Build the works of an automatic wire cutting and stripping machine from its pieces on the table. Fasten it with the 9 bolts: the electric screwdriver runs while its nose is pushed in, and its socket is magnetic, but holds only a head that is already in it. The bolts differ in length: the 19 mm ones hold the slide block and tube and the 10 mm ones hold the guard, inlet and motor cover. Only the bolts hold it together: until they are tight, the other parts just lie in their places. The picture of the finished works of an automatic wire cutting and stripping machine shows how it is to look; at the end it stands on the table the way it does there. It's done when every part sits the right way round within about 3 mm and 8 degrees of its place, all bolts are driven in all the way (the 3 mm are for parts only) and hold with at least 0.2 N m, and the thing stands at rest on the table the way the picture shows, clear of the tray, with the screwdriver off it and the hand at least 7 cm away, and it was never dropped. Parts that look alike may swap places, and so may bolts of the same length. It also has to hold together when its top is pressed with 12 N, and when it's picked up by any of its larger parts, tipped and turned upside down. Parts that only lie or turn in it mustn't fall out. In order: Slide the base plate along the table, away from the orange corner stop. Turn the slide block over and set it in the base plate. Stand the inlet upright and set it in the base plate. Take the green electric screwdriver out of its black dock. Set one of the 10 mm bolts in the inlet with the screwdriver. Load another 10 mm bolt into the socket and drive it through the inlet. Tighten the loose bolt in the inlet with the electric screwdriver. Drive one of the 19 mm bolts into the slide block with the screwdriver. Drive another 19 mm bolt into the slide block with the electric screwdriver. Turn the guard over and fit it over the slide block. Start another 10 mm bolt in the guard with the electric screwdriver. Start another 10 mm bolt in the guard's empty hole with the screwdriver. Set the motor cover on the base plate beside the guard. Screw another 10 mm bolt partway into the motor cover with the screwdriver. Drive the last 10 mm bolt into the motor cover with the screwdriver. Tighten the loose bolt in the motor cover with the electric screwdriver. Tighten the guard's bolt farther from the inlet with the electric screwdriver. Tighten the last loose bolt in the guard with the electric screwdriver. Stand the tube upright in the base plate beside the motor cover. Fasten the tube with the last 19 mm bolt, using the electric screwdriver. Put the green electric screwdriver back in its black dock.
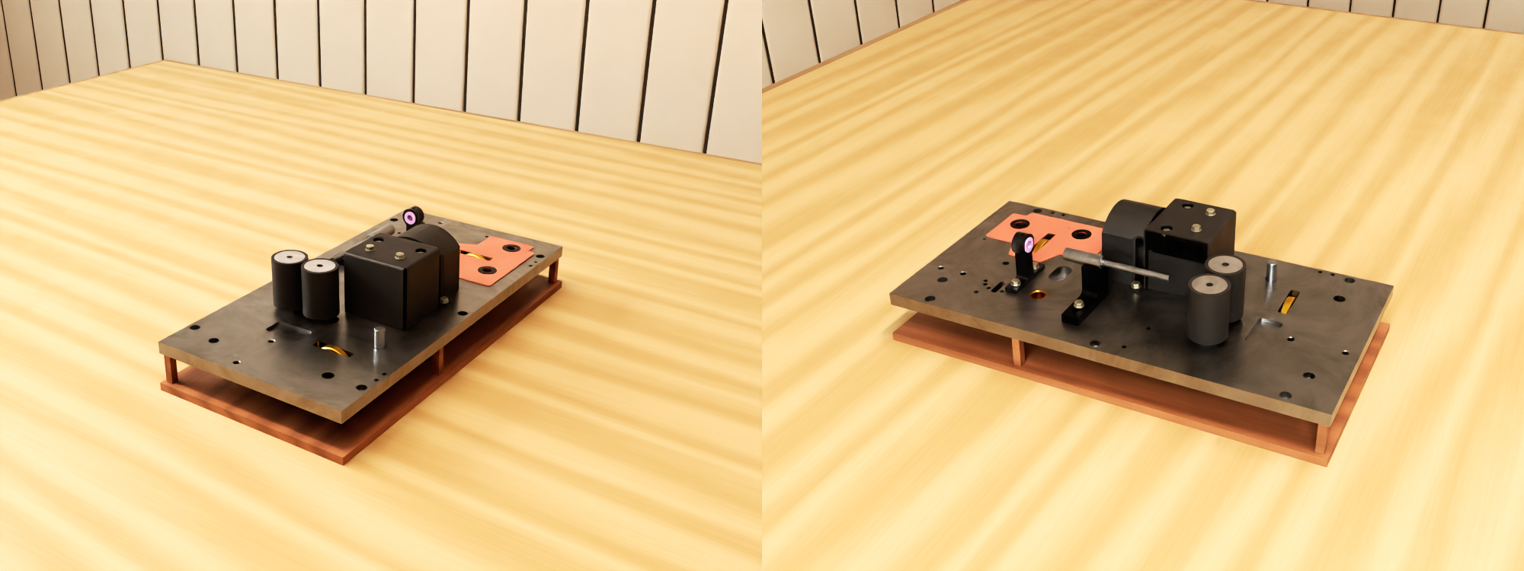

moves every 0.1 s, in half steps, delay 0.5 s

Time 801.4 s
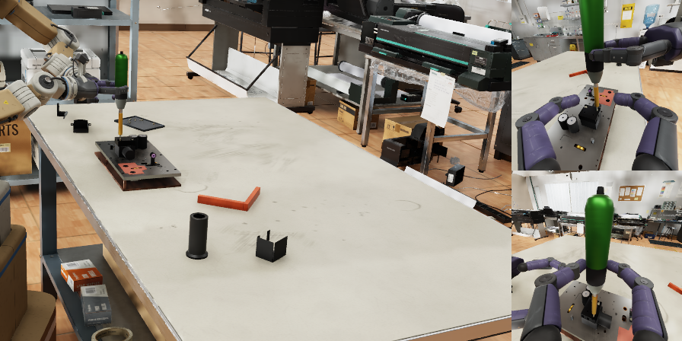C519 R416615733569508572573499431027t500478645i500521646e340622633 L406628744571518432431501428046t500532630i500469631e346611847

hold
hold
Rt500528487
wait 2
R498494501
R498492501
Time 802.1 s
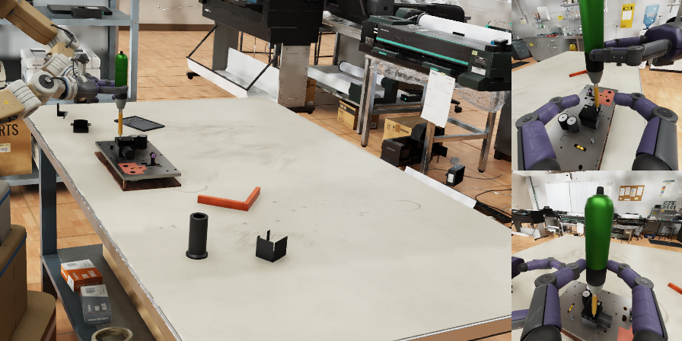C519 R416615733569508572573499431027t500478645i500521646e340622634 L406628744571518432431501428046t500532630i500469631e346611847

hold
R497492500
R497494500
R498496501
R498498501
R497498500
R497500500
R497500500
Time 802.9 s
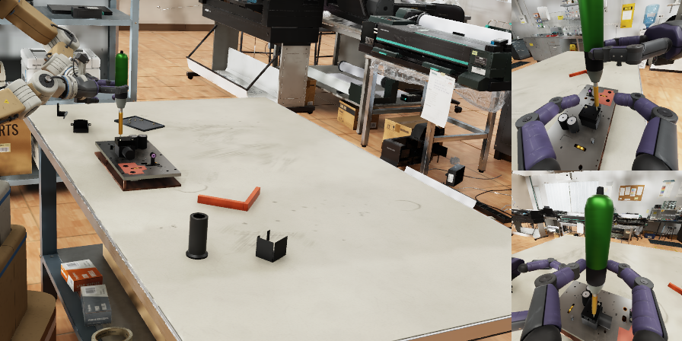C519 R416614733569508572573499431027t500478645i500521646e340621634 L406628744571518432431501428046t500532630i500469631e346611847

hold
R497500500
hold
R497496500
hold
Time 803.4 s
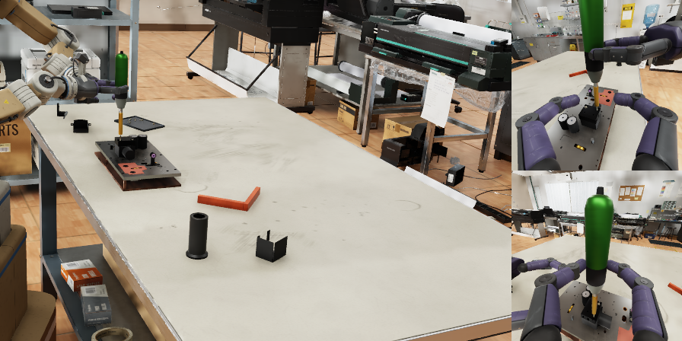C519 R416615733569508572573499431027t500478645i500521646e340622634 L406628744571518432431501428046t500532630i500469631e346611847

hold
R498496501
hold
hold
hold
hold
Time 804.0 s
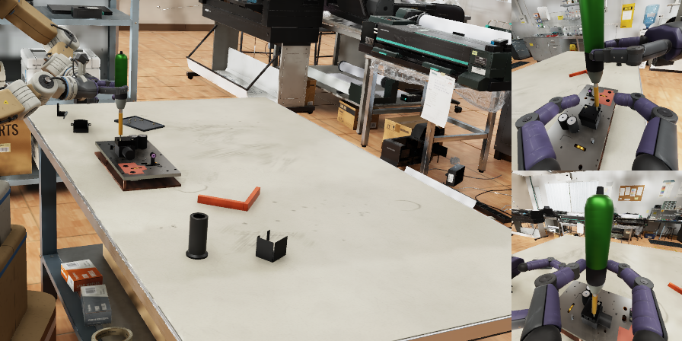C519 R416615733569508572573499431027t500478645i500521646e340622634 L406628744571518432431501428046t500532630i500469631e346611847

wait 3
R497494500
hold
hold
R497496500
R497498500
hold
R497498500
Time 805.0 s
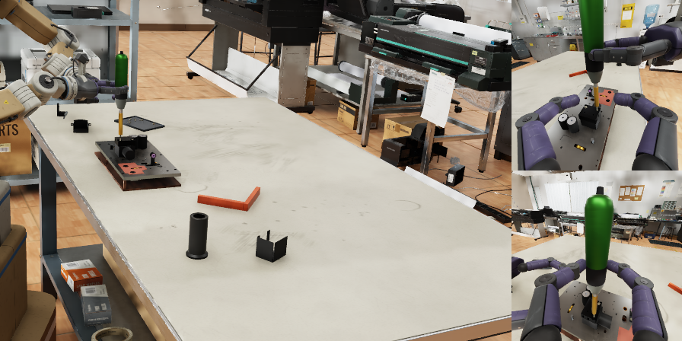C519 R416615733569508572573499431027t500478645i500521646e340622634 L406628744571518432431501428046t500532630i500469631e346611847

R497500500
R497502500
R498496501
hold
hold
R497496500
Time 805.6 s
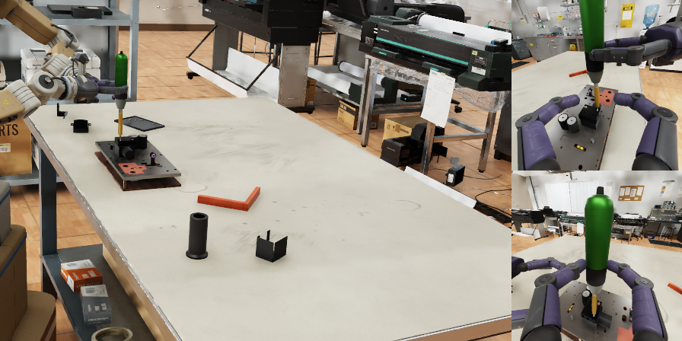C519 R416615732569508572573499431027t500478645i500521646e340622633 L406628744571518432431501428046t500532630i500469631e346611847

hold
hold
hold
hold
hold
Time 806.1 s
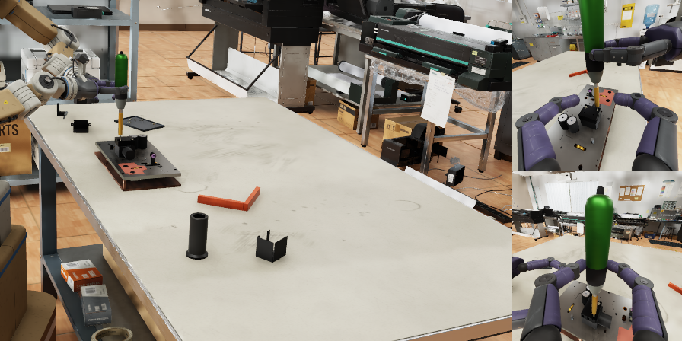C519 R416615733569508572573499431027t500478645i500521646e340622634 L406628744571518432431500428046t500532630i500469631e346611847

hold
hold
R499494498
R500494500
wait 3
R498498501
hold
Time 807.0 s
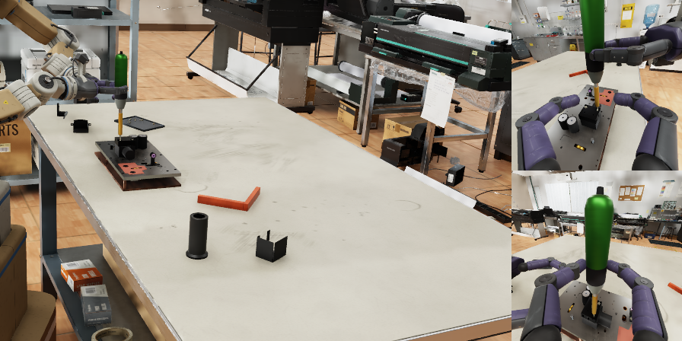C519 R416615732569508572573499431027t500478645i500521646e340622633 L406628744571518432431501428046t500532630i500469631e346611847

R497500500
R496500501
R497496500
hold
hold
